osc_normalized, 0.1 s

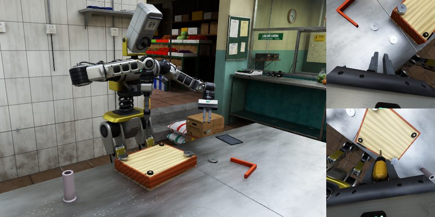R 375 -191 288, 1 1 -100, 71 -70 0, 31. L 438 202 161, 31 -46 -83, -83 -56 0, 15. Base. Camera 1261 -963 587, -69 68 -25, 70 71 2

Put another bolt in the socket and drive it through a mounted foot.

[-0.025, -0.131, -0.012, 0.000, 0.000, 0.000, 1.00, 0.005, 0.062, 0.017, 0.010, 0.030, 0.214, 0.74, 0.000, 0.000, 0.000]
